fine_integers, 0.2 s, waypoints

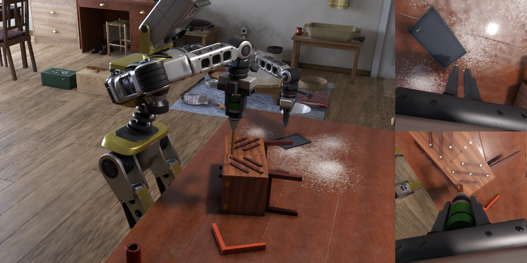R 416 -115 337, 0 0 -100, 100 0 0, 37. L 417 395 118, 0 0 -100, 18 -98 0, 12. Base. Camera 987 -1352 885, -45 79 -41, 86 50 2
41568,-11454,33672,-22254,-22148,10,3659,41726,39522,11787,31245,2852,-48,1155,0,0,0

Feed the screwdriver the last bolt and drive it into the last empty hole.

41557,-11419,33729,-22257,-22148,9,0,42039,41085,10987,30571,7039,-39,1155,0,0,0
